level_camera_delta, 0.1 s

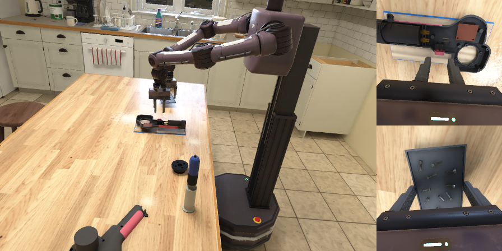R -81 679 1595, 0 100 0, 96 0 27, 96. L -99 626 1278, 3 100 0, -100 3 -4, 33. Base. Camera 725, 4 48 87, 100 -9 0

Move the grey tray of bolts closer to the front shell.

R535490469500507500490 L501500500500500500500 B500500500
